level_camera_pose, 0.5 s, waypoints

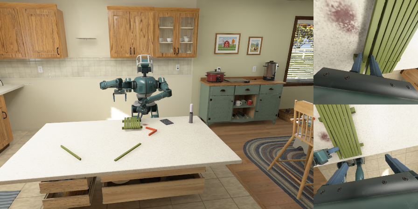R -394 557 2023, 0 100 0, -99 0 -15, 110. L -196 762 2024, -34 94 -5, -93 -34 -14, 23. Base. Camera 1568, 0 29 96, 100 0 0
R401639756500600500401500485110 L451691756466594495407466486023 B500500500

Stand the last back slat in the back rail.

L450690756
